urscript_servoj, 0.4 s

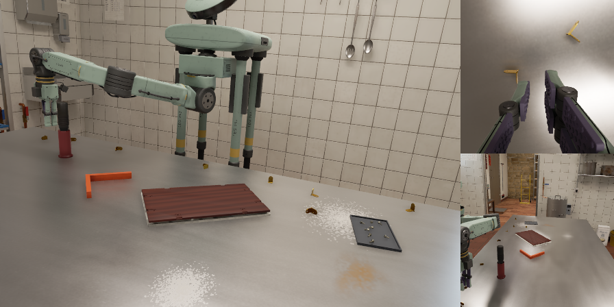R joints 20 101 85 77 80 98 98, 527 -508 82, -1 1 -100, 28 96 0, 17. Torso joints 543. Base. Camera 1539 603 403, -91 -31 -29, -34 94 8
servoj([0.3451, 1.7668, 1.4767, 1.3499, 1.3891, 1.7107, 1.7059])
rq_move(218)
set_torso([0.543])
set_base([0.000, 0.000, 0.0000])

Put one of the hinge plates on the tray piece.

servoj([0.4453, 1.7383, 1.5148, 1.1903, 1.4331, 1.6824, 1.8066])
rq_move(229)
set_base([0.000, 0.000, -0.0001])
